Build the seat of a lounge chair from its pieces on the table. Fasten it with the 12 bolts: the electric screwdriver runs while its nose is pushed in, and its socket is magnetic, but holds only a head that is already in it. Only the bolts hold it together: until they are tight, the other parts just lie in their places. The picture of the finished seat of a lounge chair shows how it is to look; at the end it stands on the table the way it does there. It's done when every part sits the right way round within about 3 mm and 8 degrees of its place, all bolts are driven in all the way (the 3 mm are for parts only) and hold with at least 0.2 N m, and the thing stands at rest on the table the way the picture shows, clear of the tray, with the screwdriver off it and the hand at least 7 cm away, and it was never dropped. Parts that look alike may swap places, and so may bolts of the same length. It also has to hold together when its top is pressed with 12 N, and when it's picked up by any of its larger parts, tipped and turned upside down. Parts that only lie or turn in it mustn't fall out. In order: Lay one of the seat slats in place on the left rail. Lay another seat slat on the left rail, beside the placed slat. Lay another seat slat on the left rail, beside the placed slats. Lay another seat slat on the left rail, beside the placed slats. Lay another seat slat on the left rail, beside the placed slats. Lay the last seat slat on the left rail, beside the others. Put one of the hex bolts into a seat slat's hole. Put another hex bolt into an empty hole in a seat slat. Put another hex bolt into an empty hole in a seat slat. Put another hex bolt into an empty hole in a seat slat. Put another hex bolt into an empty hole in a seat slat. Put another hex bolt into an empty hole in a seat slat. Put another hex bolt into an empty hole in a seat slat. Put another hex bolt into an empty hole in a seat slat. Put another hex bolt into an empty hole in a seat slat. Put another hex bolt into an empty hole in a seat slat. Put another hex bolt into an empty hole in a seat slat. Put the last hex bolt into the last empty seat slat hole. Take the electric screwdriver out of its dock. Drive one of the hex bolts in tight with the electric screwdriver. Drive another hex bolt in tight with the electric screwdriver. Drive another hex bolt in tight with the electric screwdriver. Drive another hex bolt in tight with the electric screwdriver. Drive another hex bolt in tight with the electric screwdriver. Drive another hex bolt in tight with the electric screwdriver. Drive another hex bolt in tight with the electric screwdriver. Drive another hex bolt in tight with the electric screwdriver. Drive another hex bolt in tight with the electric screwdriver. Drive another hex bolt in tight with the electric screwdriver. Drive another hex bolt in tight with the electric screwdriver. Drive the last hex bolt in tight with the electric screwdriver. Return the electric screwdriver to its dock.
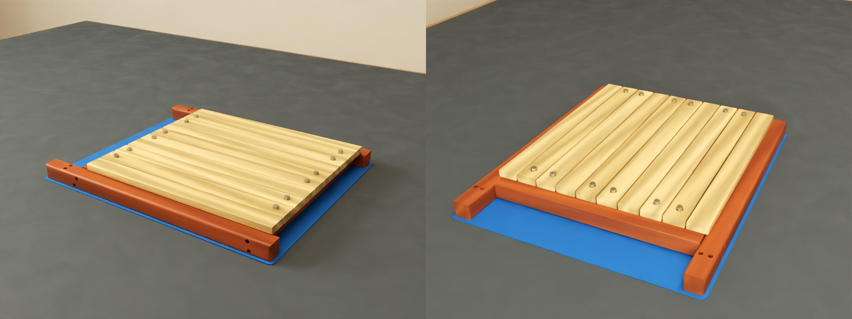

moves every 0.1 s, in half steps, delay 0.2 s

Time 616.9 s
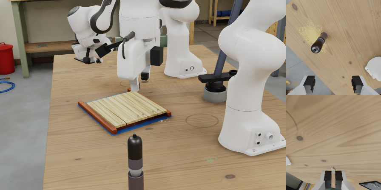C523 R447633666533592520408526529006e510499672 L501574444500600500531500595060e598490507

R531502391476484504500
R531500394476484504500
R531500394477484502500
R531498391477484502500
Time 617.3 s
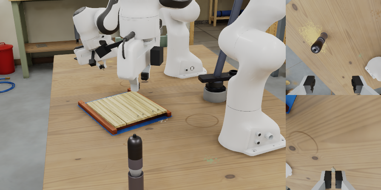C523 R454633644528595509405527513006e514497669 L501574444500600500531500595060e598490507

R527498389477484502500
R528496387476484504500e507504471
R530498388476484504500
R532498389478484505500
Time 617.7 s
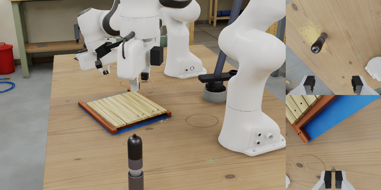C523 R460633621526596497404526497006e516497666 L501574444500600500531500595060e598490507

R532498392477484502500
R532496392477484502500
R531498394477484502500
R532498392476484504500
